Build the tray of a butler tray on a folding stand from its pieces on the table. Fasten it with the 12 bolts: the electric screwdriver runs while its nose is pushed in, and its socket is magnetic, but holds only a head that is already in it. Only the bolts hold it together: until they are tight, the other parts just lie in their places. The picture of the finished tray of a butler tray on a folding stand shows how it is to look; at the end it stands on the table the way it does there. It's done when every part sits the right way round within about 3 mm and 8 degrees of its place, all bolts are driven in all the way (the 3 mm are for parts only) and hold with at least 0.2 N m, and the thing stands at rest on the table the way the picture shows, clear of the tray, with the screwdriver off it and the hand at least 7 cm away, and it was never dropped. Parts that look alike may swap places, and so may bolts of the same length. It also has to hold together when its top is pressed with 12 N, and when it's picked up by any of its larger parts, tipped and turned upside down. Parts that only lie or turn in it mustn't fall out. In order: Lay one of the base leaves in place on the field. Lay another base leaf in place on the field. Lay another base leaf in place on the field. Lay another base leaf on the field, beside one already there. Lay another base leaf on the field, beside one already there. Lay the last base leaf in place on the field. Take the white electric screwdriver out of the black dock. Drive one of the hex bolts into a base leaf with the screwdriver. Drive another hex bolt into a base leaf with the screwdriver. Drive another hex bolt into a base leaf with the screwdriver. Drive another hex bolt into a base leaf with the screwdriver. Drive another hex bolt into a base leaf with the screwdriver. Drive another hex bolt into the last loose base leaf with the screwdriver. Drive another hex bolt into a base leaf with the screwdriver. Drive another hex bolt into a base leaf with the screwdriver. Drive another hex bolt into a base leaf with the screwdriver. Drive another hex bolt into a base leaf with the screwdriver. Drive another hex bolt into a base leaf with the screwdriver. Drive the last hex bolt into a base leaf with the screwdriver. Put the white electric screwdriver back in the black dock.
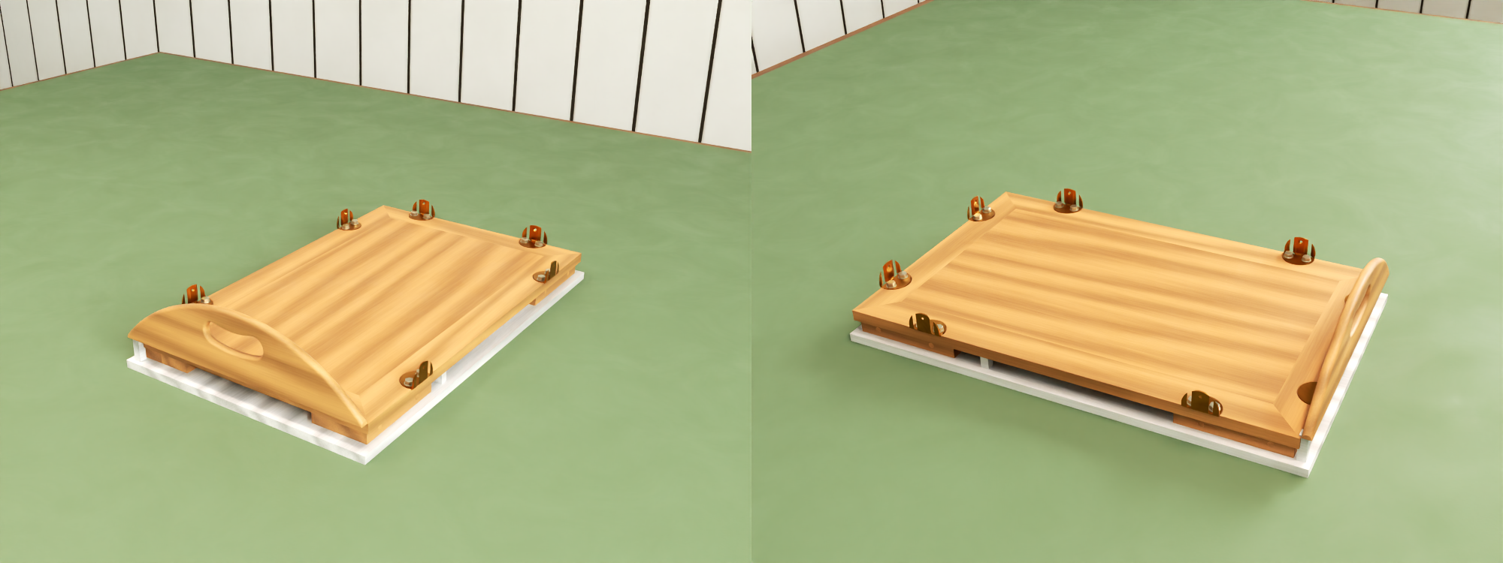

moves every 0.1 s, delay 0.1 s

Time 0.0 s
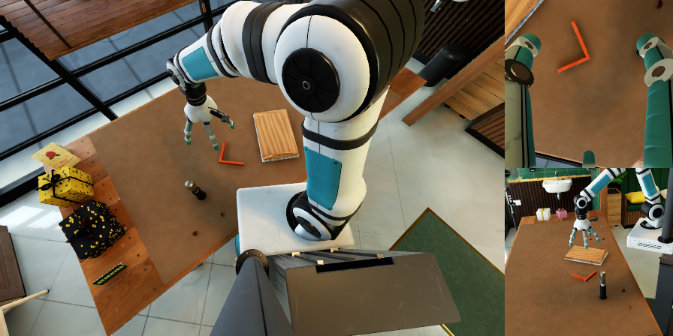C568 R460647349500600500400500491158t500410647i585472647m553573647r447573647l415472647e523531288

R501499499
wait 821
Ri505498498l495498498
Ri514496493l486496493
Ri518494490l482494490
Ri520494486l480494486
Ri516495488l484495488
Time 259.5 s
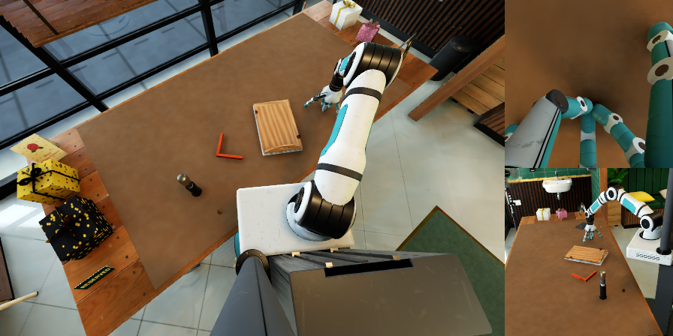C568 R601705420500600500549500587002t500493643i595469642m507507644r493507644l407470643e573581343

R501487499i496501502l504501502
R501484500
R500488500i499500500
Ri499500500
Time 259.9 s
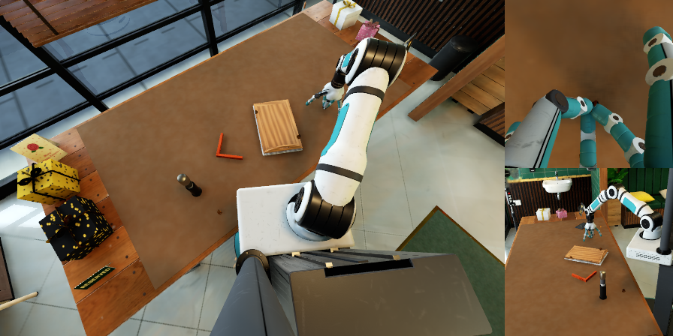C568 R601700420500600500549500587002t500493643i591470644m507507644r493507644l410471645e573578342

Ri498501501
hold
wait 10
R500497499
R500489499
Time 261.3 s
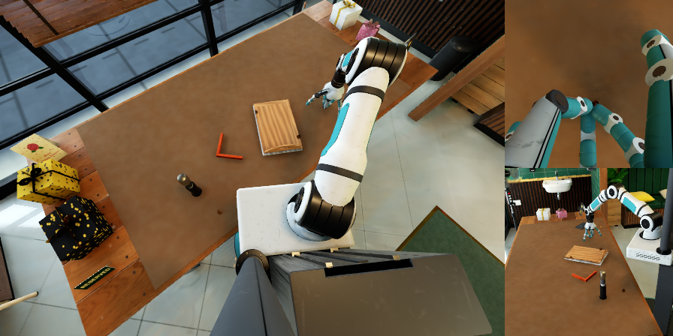C568 R601699420500600500549500587002t500493643i589471645m507507644r493507644l410471645e572578342

R498480499500498500500
R493477501500488500500
R487480503500477500500
R482485505500470500500
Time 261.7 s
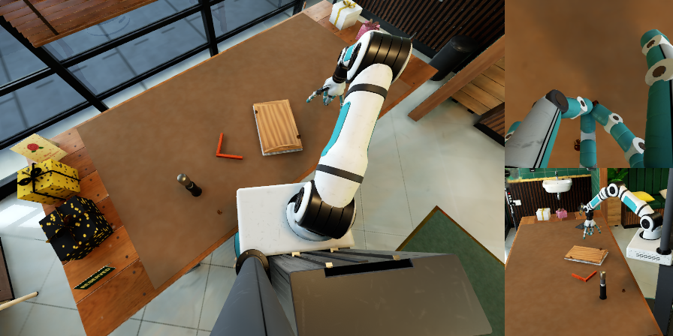C568 R598692421500600500533500594002t500493643i589471645m507507644r493507644l410471645e570572340

R479489506500468500500
R476492506500467500500
R474493505500467500500
R473495504500467500500
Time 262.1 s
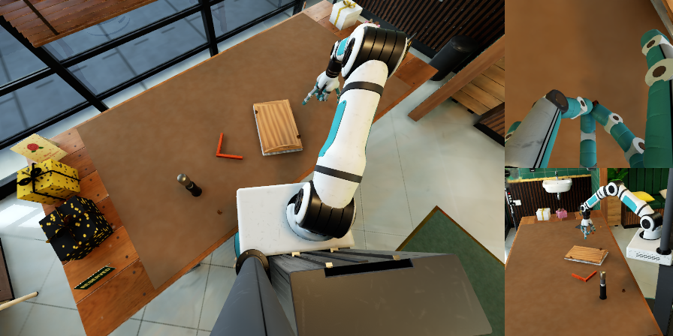C568 R588688424500600500483500599002t500493643i589471645m507507644r493507644l410471645e565570341

R473496504500466500500
R472498503500466501500
R471499502500467501500
R471500501500467500500
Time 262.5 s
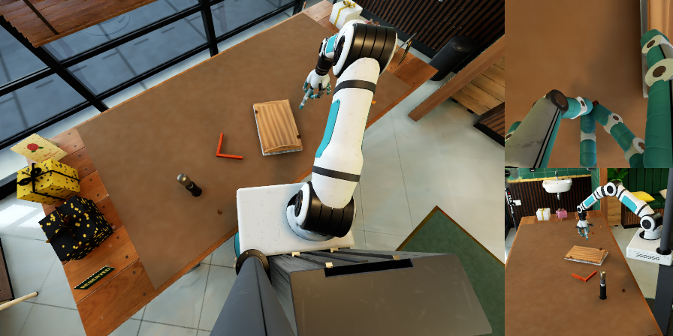C568 R574687426500600500432500574002t500493643i589471645m507507644r493507644l410471645e559569341

R472499501500467500500
R472499500500467500500
R472500498500467500500
R473501497500467500500
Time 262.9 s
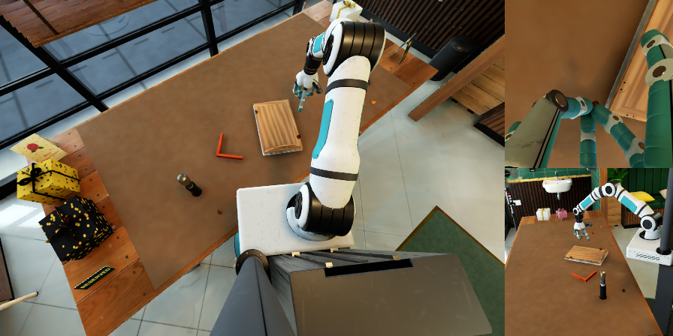C568 R564688426500600499407500537002t500493643i589471645m507507644r493507644l410471645e554568342

R474501496500467500500
R476502496500469501500
R480504496500473501500
R487507497500483500500
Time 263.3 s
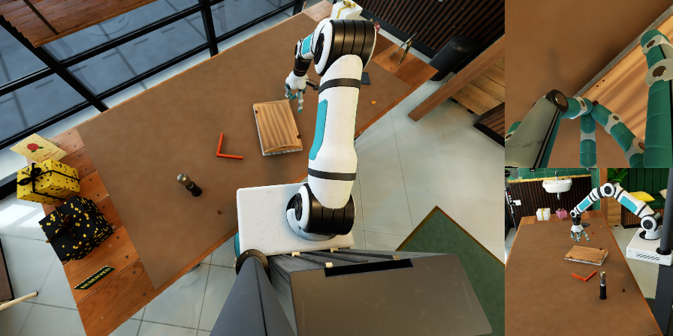C568 R552690424500600499401500488002t500493643i589471645m507507644r493507644l410471645e549567342

R494510498500493500500
R498507499
hold
hold
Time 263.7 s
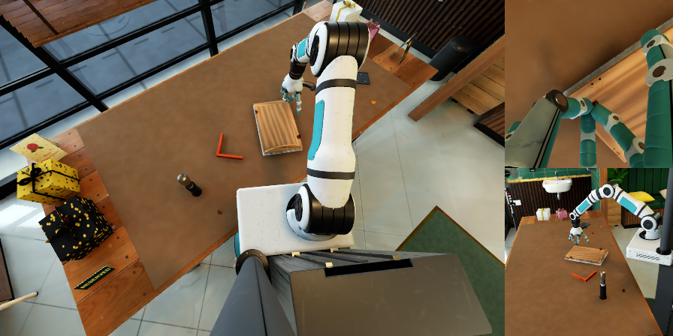C568 R551692424500600499401500485002t500493643i589471645m507507644r493507644l410471645e548569342

hold
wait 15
R503501497501500499500
R507504493501500497500
R509507490501500495500
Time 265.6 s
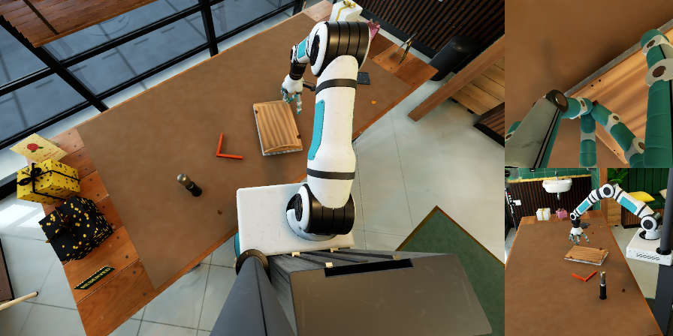C568 R553693423502600500401502486002t500493643i589471645m507507644r493507644l410471645e548568342

R509508489502499494500
R507508491502499495500
R505507494501500497500
R503507497
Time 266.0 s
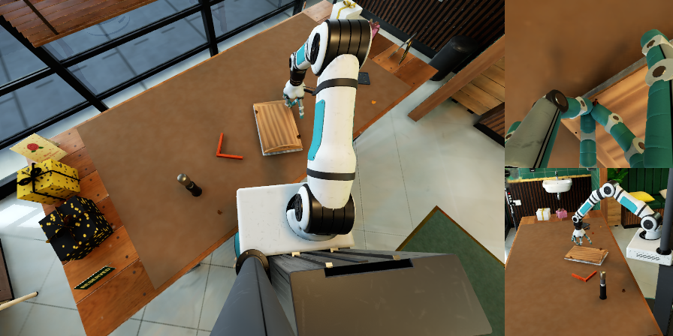C568 R556697420509600502402509485002t500493643i589471645m507507644r493507644l410471645e548567342

R501506499
R500503500
R500502499
R499501499
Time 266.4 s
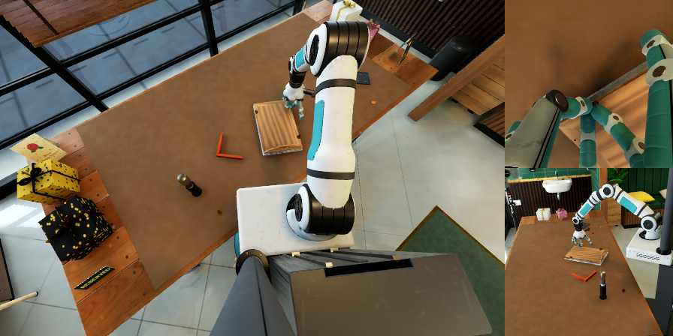C568 R556699420509600502402509485002t500493643i589471645m507507644r493507644l410471645e547568342

R498500499
R498499499
R498499499500500502500
R500500499499500505500
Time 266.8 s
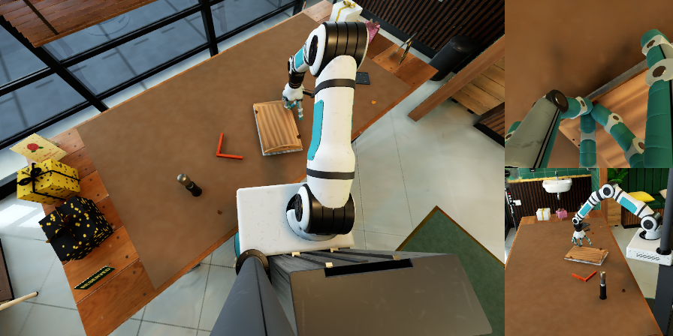C568 R555699420508600502401508485002t500493643i589471645m506507644r493507644l410471645e547569342

R502501500499500507500
R502500500499500506500t500501500m499499500r501499500
Rt500499500m500501500r500501500
R501499499500500501500m500501500
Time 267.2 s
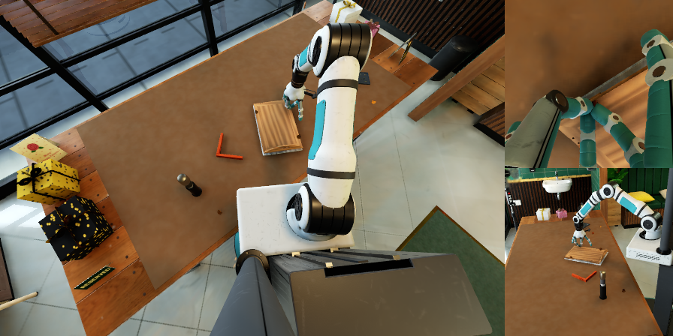C568 R555700420500600500401501485002t500493643i589471645m507507644r493507644l410471645e550570343

Rm500501500r500501500
Rt500498500i502499499m501502500r499502500l498500499
Rt500492502i512496493m503505501r497505501l488496493
Rt500491503i515495491m503506502r497506502l487496492
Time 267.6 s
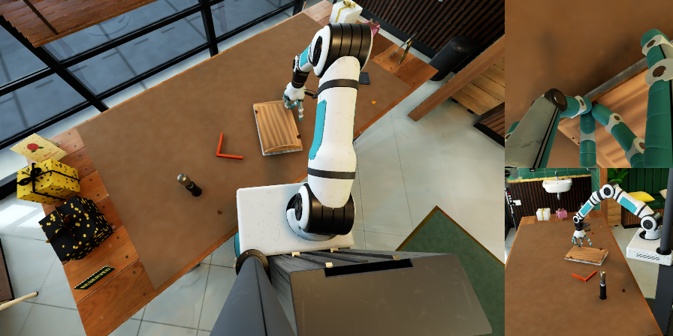C568 R555700420500600500401500485007t500490643i592470644m508509644r492509644l408470644e550570343

Rt500492503i514495491m503505502r497506502l485495490
Ri512496491m502504501l488496491
Ri509497492m501502501l491497493
Rt500499501i507498494l494498495
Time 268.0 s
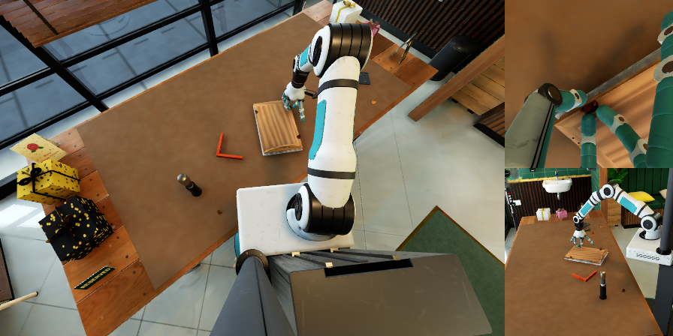C568 R555700420500600500401500485020t500482646i608465633m511514646r489514646l391465633e550570343

hold
Rl498499498
hold
Rm500501500
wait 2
R500499499
R500495499t500498500m501502500r499502500
R500489499
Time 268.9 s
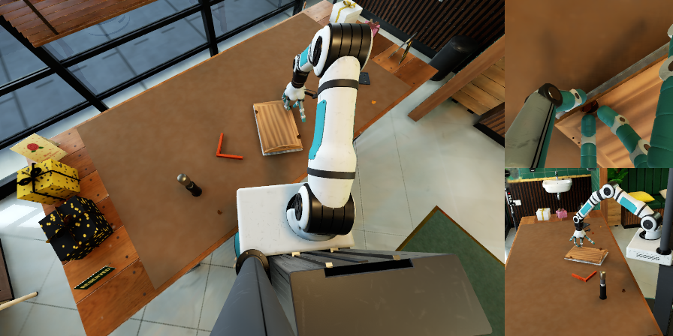C568 R555699420500600500401500485022t500481647i613464629m511516646r489515646l388463630e550569343

R498485502t500498500l499500500
R494486508
R492488511
R492490509
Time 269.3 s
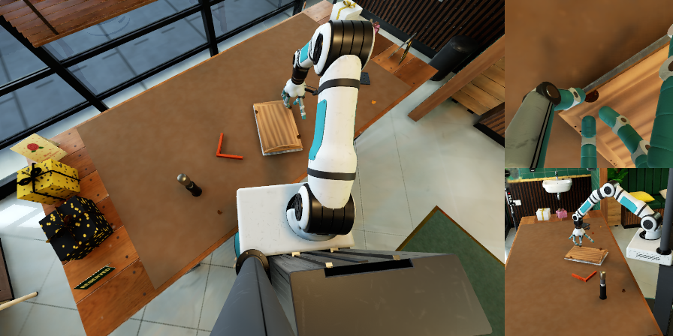C568 R553694422500600500401500485026t500479647i613464629m512517646r488517646l387463629e548568342

R494493506l499500499
hold
Rl498499498
R501499499
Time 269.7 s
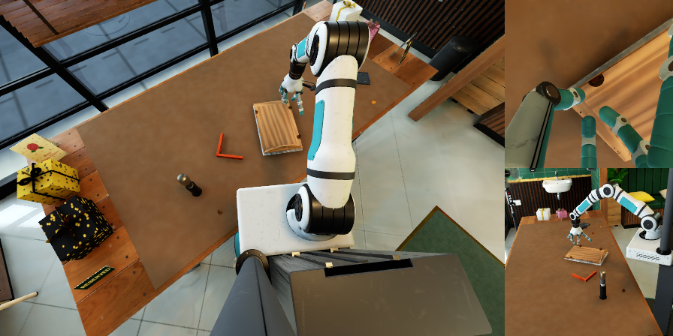C568 R551692425500600500401500485026t500479647i613464629m512517646r488517646l389464631e548568342

hold
Rl499500499
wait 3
Rl498499498
hold
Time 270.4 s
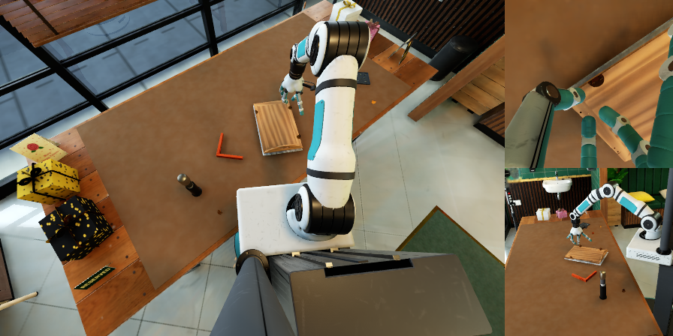C568 R551692425500600500401500485026t500479647i613464629m512517646r488517646l389464631e548568342

hold
Rl499500499
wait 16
R500498499
R500490499
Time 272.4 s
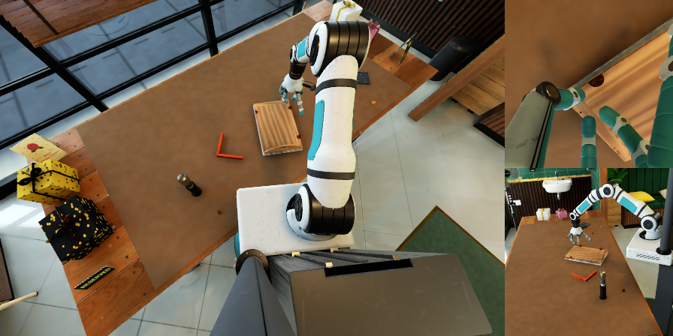C568 R551692425500600500401500485026t500479647i613464629m512517646r488517646l387463629e548568342

R500482498
R501477498
R501478498
R500486499
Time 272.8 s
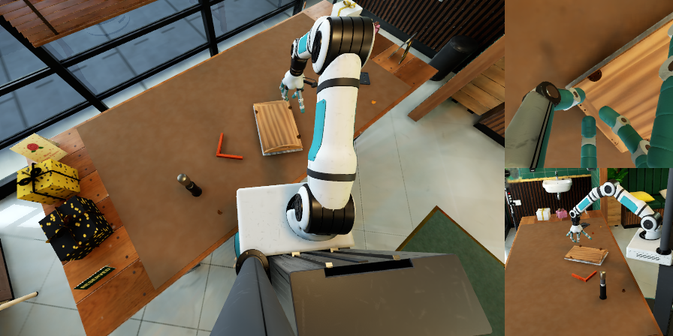C568 R551685424500600500401500485026t500479647i613464629m512517646r488517646l387463629e548563339

hold
hold
R501499499
hold
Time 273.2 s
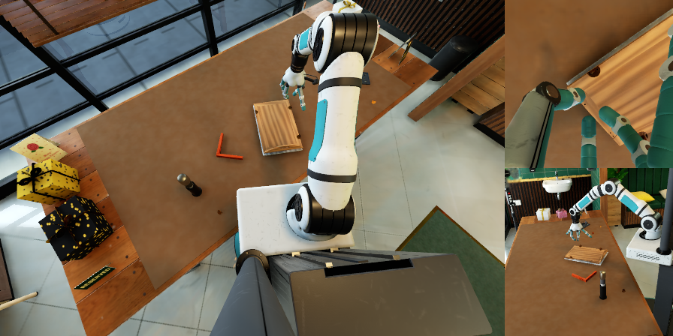C568 R551683424500600500401500485026t500479647i613464629m512517646r488517646l387463629e548563339

B500499501
B502494506
B505485514
B508474524
B510464533
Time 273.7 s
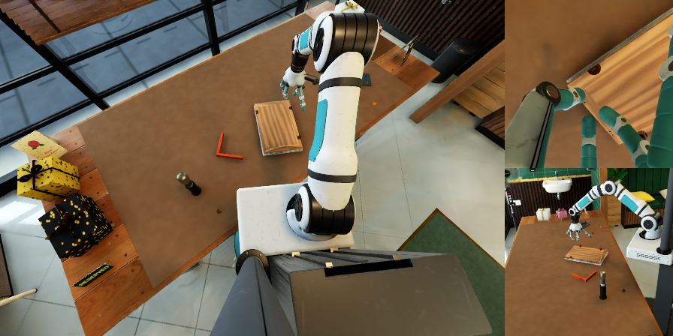C568 R552682424500600500401500485026t500479647i613464629m512517646r488517646l387463629e550563340

B513456541
B516450548
B519444554
B520440558
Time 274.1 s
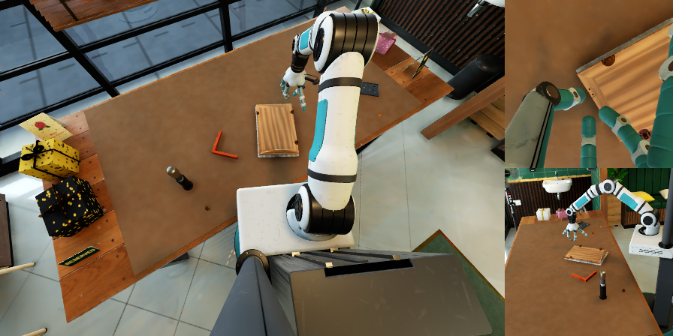C568 R551682424500600500401500485026t500479647i613464629m512517646r488517646l387463629e549563341

B521438560
B521437561
B521438560
B520441557
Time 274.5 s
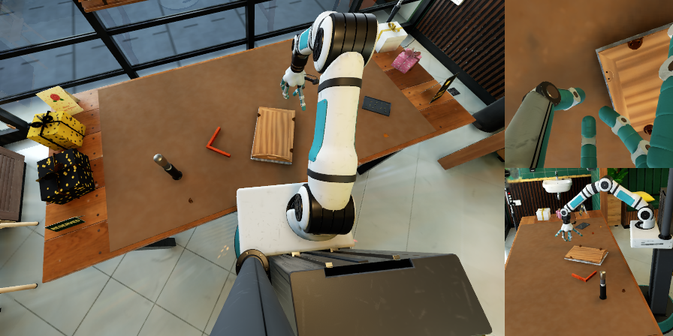C568 R551683424500600500401500485026t500479647i613464629m512517646r488517646l387463629e549563340

B518446553
B516451547
B513458540
B510467532
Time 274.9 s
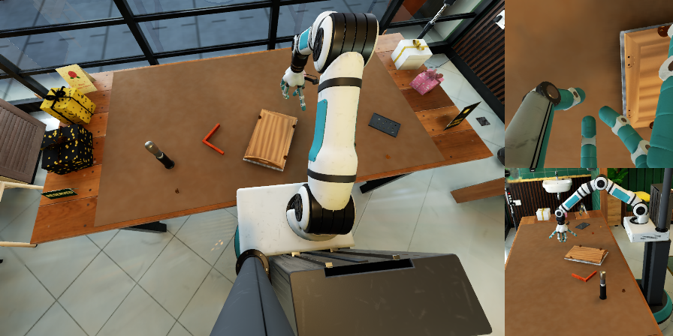C568 R551683424500600500401500485026t500479647i613464629m512517646r488517646l387463629e548563339

B507477523
B504486513
hold
hold
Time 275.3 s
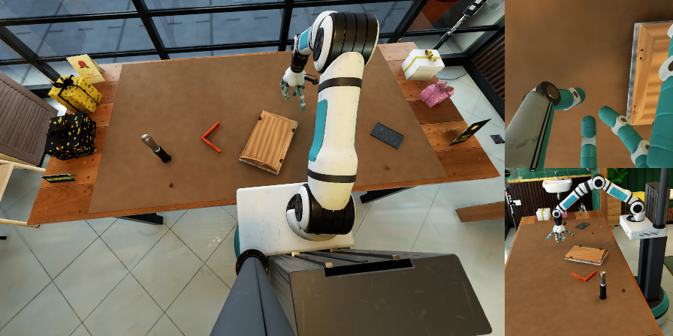C568 R551683424500600500401500485026t500479647i613464629m512517646r488517646l387463629e547563338

hold
hold
hold
hold
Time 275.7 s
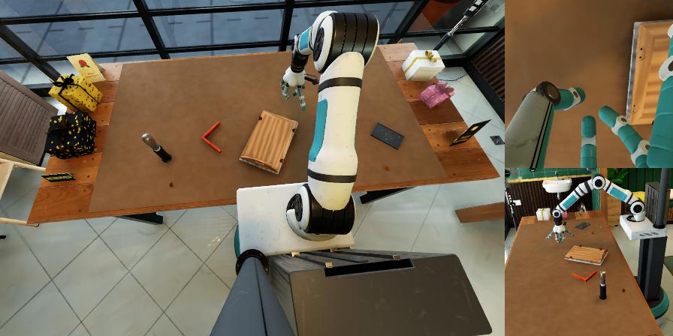C568 R551682424500600500401500485026t500479647i613464629m512517646r488517646l387463629e548563339

hold
hold
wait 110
R504495496
R509490491
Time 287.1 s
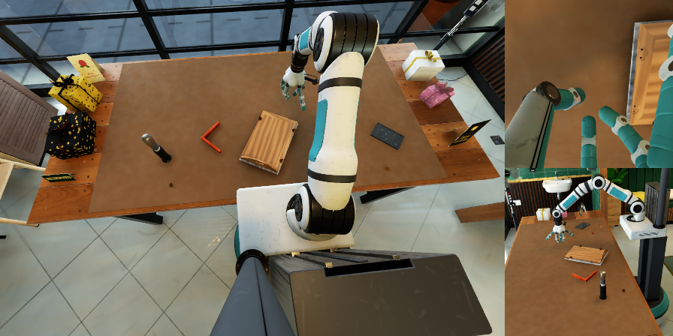C568 R552682423500600500401500485026t500479647i613464629m512517646r488517646l387463629e548562338

R519490482500499500500
R529496472
R536500466500499500500
R537502465500498500500
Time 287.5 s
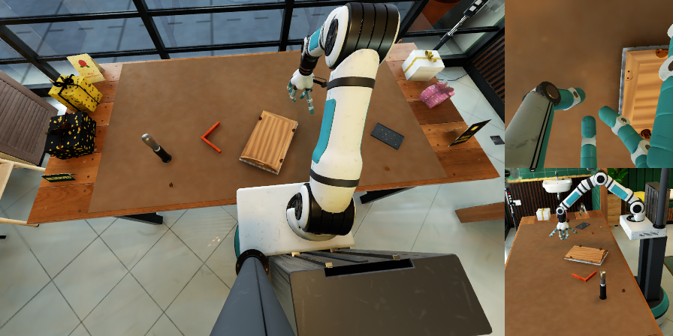C568 R563680413500600500401500484026t500479647i613464629m512517646r488517646l387463629e553555332

R537505465
R537507464499499500500
R539507462499498500500
R540507461
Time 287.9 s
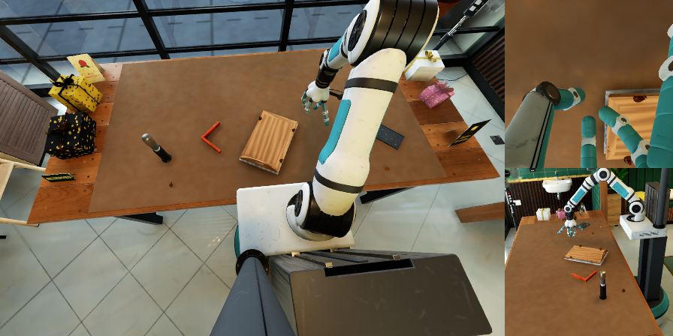C568 R579683397499600500402500481026t500479647i613464629m512517646r488517646l387463629e560550326

R541509461500499499500
R541510462500498499500
R541509464
R541508466499499500500
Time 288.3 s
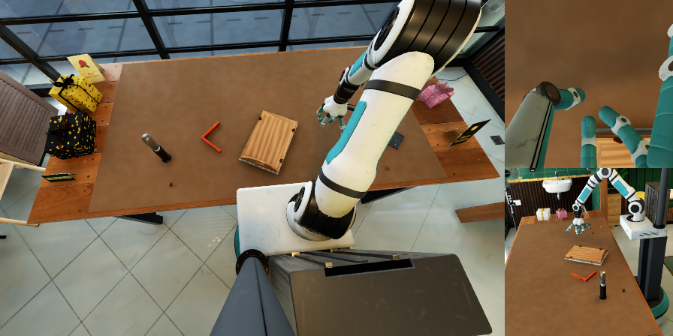C568 R597687381500600500402500479026t500479647i613464629m512517646r488517646l387463629e569547320

R541507467499498500500
R540506466
R537507466500499499500
R534508469500499499500
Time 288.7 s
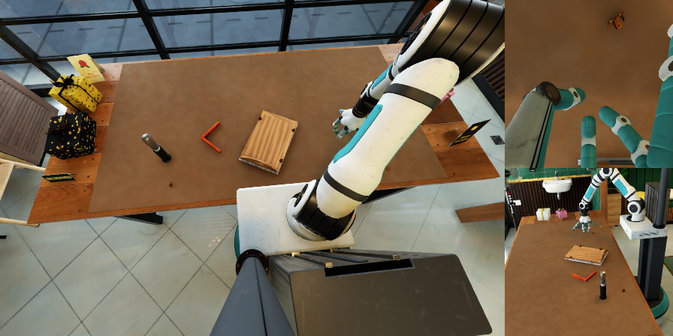C568 R614691367499600500403499477026t500479647i613464629m512517646r488517646l387463629e578548315

R527511474
R520512480500499500500
R512512488
R505511495
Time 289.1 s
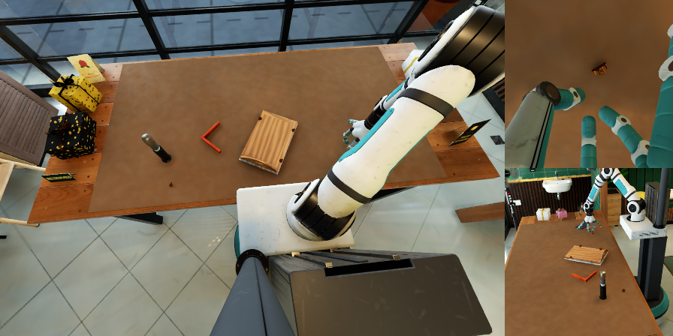C568 R623696358499600500403499475026t500479647i613464629m512517646r488517646l387463629e585550313

R501507498
hold
R500500499500500499500
hold
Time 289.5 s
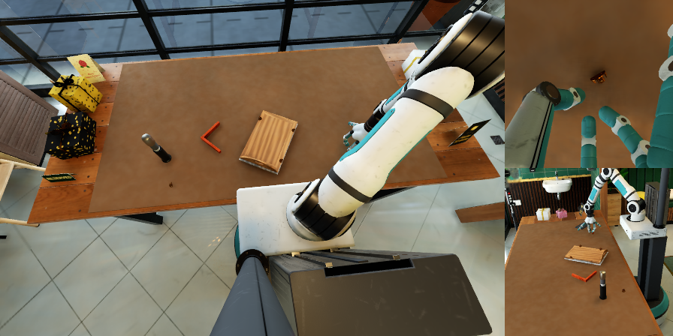C568 R624698358500600500403500475026t500479647i613464629m512517646r488517646l387463629e586552314

hold
hold
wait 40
R499500496500501500500
R497502491500502500500
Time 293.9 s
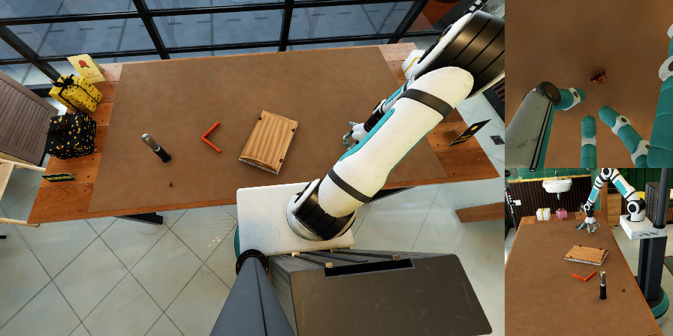C568 R623698357500600500403500476026t500479647i613464629m512517646r488517646l387463629e586551314

R496503488500502500500
R496504487500503500500
R497505488500503500500
R497504490500502500500
